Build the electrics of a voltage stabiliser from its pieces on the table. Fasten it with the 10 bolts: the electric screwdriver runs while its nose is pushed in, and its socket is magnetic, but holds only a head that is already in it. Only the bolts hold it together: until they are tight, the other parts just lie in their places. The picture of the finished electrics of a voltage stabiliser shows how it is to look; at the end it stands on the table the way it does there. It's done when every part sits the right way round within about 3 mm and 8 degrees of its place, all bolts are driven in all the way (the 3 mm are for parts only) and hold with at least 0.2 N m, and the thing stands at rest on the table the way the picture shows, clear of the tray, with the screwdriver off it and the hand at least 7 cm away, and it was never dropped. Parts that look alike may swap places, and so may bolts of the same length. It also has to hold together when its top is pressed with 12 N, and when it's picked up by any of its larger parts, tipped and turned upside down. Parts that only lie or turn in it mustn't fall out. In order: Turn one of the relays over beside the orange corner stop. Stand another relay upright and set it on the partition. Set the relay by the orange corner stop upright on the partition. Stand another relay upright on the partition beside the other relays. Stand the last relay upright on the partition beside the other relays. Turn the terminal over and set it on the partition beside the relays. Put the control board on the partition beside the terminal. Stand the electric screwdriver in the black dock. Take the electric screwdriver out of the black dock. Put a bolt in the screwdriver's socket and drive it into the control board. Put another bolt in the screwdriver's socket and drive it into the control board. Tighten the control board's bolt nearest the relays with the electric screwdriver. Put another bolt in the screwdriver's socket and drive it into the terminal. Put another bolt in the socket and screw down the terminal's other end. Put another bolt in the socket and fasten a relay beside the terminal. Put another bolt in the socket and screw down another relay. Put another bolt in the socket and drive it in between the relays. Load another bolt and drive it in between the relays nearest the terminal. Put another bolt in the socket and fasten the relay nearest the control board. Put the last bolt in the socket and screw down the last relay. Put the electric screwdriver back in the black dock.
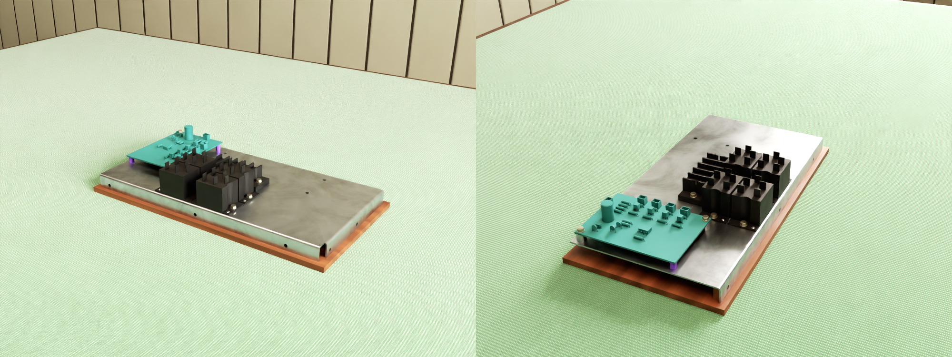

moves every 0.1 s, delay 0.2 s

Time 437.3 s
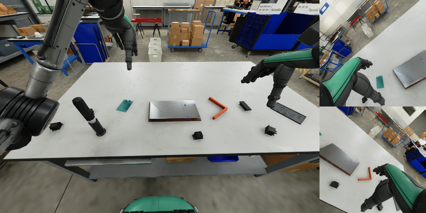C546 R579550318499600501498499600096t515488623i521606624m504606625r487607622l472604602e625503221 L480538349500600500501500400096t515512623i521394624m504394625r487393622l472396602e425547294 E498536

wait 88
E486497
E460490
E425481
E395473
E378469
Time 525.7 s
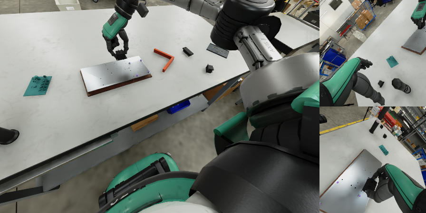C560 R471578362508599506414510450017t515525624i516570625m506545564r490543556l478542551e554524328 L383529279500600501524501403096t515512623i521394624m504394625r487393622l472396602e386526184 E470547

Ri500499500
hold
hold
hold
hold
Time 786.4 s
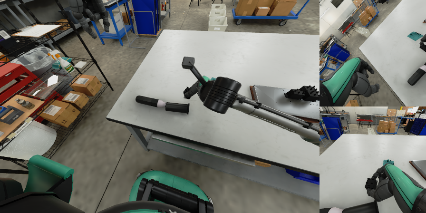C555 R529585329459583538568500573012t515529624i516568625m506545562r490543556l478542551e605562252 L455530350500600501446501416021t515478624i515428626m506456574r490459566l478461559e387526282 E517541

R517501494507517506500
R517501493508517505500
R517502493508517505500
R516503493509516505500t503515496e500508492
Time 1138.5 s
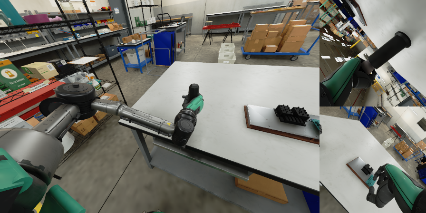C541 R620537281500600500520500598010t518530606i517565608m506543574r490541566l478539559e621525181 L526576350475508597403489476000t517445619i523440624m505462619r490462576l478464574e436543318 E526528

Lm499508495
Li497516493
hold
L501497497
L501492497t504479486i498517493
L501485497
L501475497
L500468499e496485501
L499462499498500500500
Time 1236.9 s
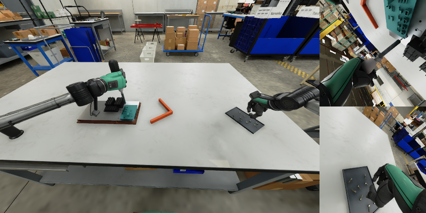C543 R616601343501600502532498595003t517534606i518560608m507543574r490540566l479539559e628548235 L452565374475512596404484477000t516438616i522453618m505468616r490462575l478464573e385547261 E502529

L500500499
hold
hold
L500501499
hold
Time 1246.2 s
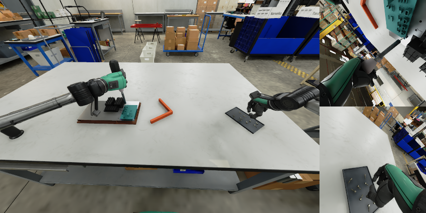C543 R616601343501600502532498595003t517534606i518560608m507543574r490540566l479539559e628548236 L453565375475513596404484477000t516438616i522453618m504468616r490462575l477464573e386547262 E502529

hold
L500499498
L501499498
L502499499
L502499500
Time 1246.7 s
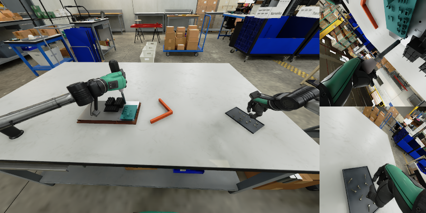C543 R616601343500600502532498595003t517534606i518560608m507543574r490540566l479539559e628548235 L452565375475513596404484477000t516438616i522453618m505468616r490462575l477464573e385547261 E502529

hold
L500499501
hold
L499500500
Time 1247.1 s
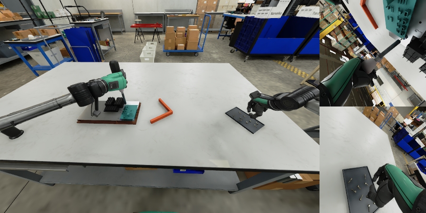C543 R616601343500600502532498595003t517534606i518560608m507543574r490540566l479539559e628548235 L453566374475512596404484477000t516438616i522453618m505468616r490462575l477464573e385547261 E502529

hold
hold
L500500499
hold
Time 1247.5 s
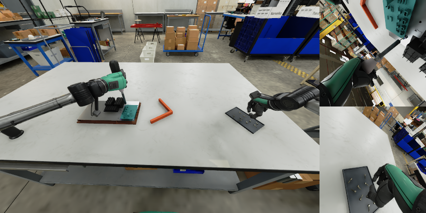C543 R616601343501600502532498595003t517534606i518560608m507543574r490540566l479539559e628548235 L453566375475513596404484477000t516438616i522453618m505468616r490462575l477464573e386547261 E502529

hold
hold
hold
hold
Lm499501500e503521496
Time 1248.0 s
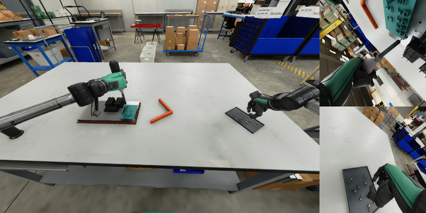C543 R616601343500600502532498595003t517534606i518560608m507543574r490540566l479539559e628548235 L453566375475513596404484477000t516438616i522453618m505468616r490462575l477464573e385547261 E502529

hold
hold
Lm500500501
hold
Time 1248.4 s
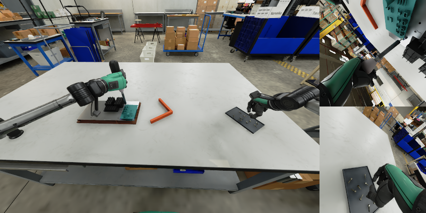C544 R616601343500600502532498595003t517534606i518560608m507543574r490540566l479539559e628548235 L453566375475513596404484477000t516438616i522453618m504468616r490462575l477464573e386553260 E502529

hold
Lm500501499
hold
Lm500502498
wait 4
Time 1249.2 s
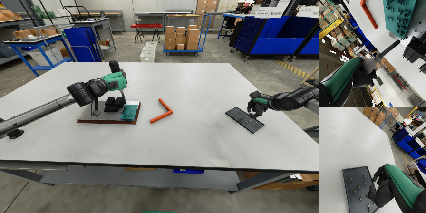C543 R616601343500600502532498595003t517534606i518560608m507543574r490540566l479539559e628548235 L453566375475513596404484477000t516438616i522453618m505468616r490462575l477464573e386552260 E502529

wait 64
L500499500
hold
L500498501
L500498502
L500499501
L499499499
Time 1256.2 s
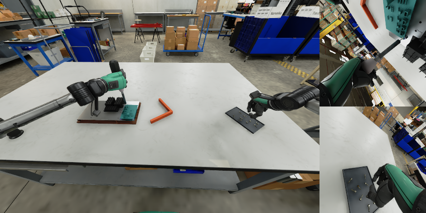C544 R616601343500600502532498595003t517534606i518560608m507543574r490540566l479539559e628548235 L453566375475513596404484477000t516438616i522453618m505468616r490462575l477464573e386552261 E502529

hold
L499499498
L500498498
L501498498
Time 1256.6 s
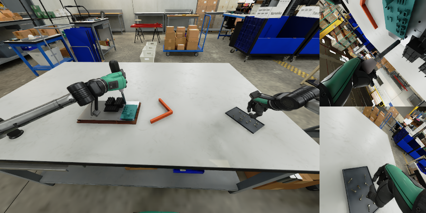C544 R616601343501600502532498595003t517534606i518560608m507543574r490540566l479539559e628548235 L452566375475513596404484477000t516438616i522453618m505468616r490462575l477464573e386552260 E502529

L502499498
L502500499
L502500500
L501500501
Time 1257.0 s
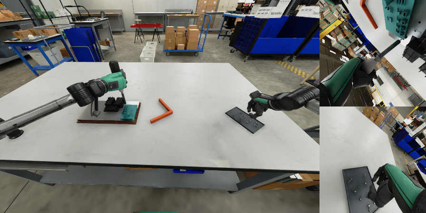C544 R616600343501600502532498595003t517534606i518560608m507543574r490540566l479539559e628548235 L453566374475512596404484477000t516438616i522453618m505468616r490462575l477464573e386553260 E502529

L500502501
L499501501
L499500500
hold
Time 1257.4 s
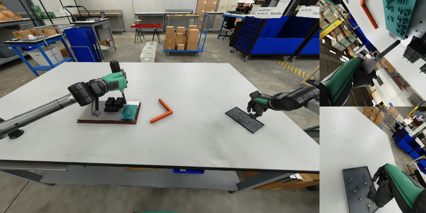C543 R616601343501600502532498595003t517534606i518560608m507543574r490540566l479539559e628548236 L453566375475513596404484477000t516438616i522453618m505468616r490462575l477464573e387553261 E502529

L499499499
hold
hold
hold
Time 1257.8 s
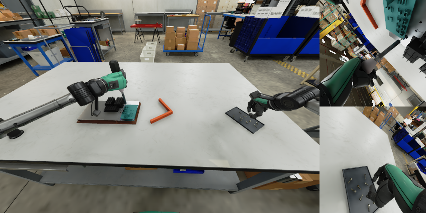C543 R616601343500600502532498595003t517534606i518560608m507543574r490540566l479539559e628548235 L453566375475513596404484477000t516438616i522453618m505468616r490462575l477464573e386552261 E502529

hold
hold
Le504514497
hold
hold
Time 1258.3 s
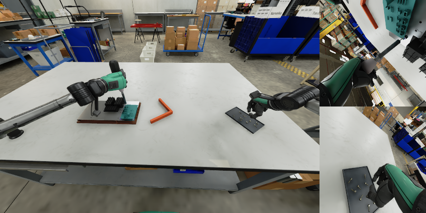C543 R616601343500600502532498595003t517534606i518560608m507543574r490540566l479539559e628548235 L453566375475513596404484477000t516438616i522453618m505468616r490462575l477464573e386553260 E502529

hold
hold
hold
hold
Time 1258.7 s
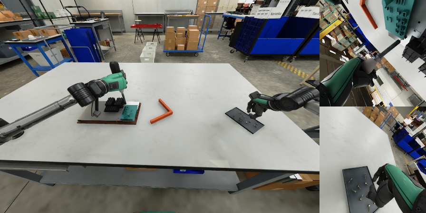C543 R616601343500600502532498595003t517534606i518560608m507543574r490540566l479539559e628548235 L452566375475513596404484477000t516438616i522453618m505468616r490462575l477464573e388557260 E502529

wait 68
L500499499
L499499499
L498500498
L497500498
L498500498
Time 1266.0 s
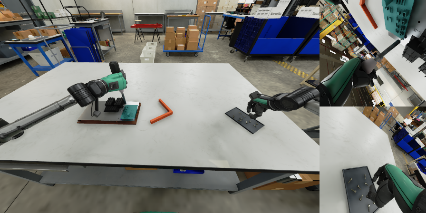C543 R616601343501600502532498595003t517534606i518560608m507543574r490540566l479539559e628548235 L452566375475512596404484477000t516438616i522453618m505468616r490462575l477464573e387557260 E502529

L500499498
L502500498
L502500499
L502500500
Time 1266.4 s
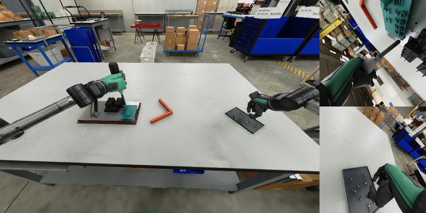C543 R616601343501600502532498595003t517534606i518560608m507543574r490540566l479539559e628548236 L452567374475512596404484477000t516438616i522453618m505468616r490462575l477464573e387557259 E502529

L501500501
L501500501
L500500501
L499500501
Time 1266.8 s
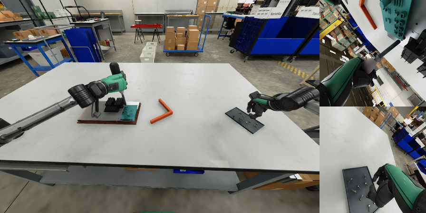C543 R616601343501600502532498595003t517534606i518560608m507543574r490540566l479539559e628548236 L452567375475512596404484477000t516438616i522453618m505468616r490462575l477464573e387557259 E502529

L498500500
L498500499
L498500498
L499500498
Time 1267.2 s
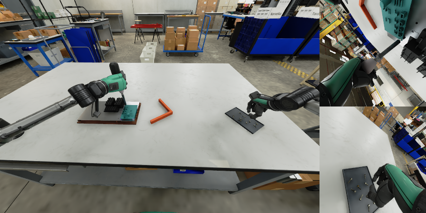C543 R616601343501600502532498595003t517534606i518560608m507543574r490540566l479539559e628548236 L452567375475513596404484477000t516438616i522453618m505468616r490462575l477464573e387557260 E502529

L501500498
L502499499
hold
hold
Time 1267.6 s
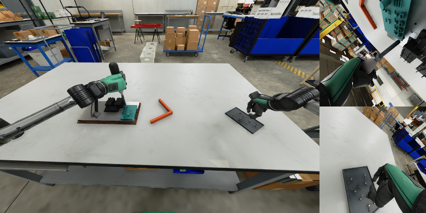C543 R616601343500600502532498595003t517534606i518560608m507543574r490540566l479539559e628548236 L452568375475513596404484477000t516438616i522453618m505468616r490462575l477464573e387557259 E502529

hold
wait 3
Le502508499
hold
hold
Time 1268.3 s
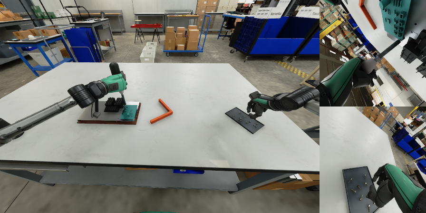C543 R616601343501600502532498595003t517534606i518560608m507543574r490540566l479539559e628548236 L452567375475512596404483477000t516438616i522453618m505468616r490462575l477464573e387557259 E502529

hold
L500500500
L499501500
L499503500
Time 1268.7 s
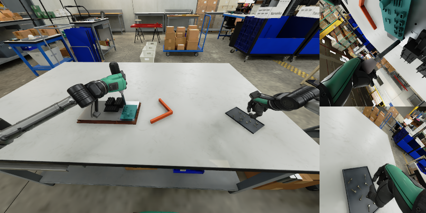C543 R616601343501600502532498595003t517534606i518560608m507543574r490540566l479539559e628548235 L452567374475512596404484477000t516438616i522453618m505468616r490462575l477464573e388559259 E502529

L500504500
hold
L500503499
hold
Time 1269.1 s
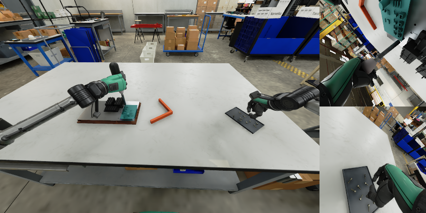C543 R616601343500600502532498595003t517534606i518560608m507543574r490540566l479539559e628548236 L452568375475513596404484477000t516438616i522453618m505468616r490462575l477464573e388559259 E502529

L500504500
hold
hold
hold
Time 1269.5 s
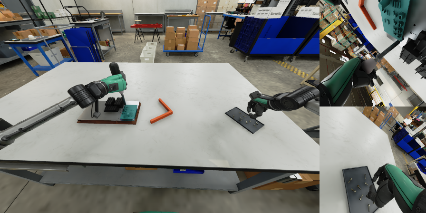C543 R616601343500600502532498595003t517534606i518560608m507543574r490540566l479539559e628548236 L452568375475513596404484477000t516438616i522453618m505468616r490462575l477464573e388559259 E502529

hold
hold
hold
hold
